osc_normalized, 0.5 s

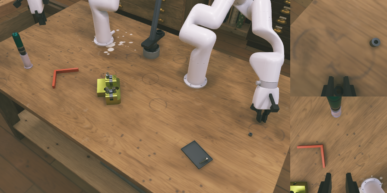R 399 -401 289, -1 0 -100, -75 -66 1, 23. L 133 708 31, 35 24 -90, 57 -82 0, 15. Camera 1063 694 947, -57 -39 -72, -57 82 1

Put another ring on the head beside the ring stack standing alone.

[0.000, 0.000, 0.000, 0.000, 0.000, 0.000, 0.48, 0.001, -0.007, 0.174, 0.000, 0.000, 0.000, 0.83]
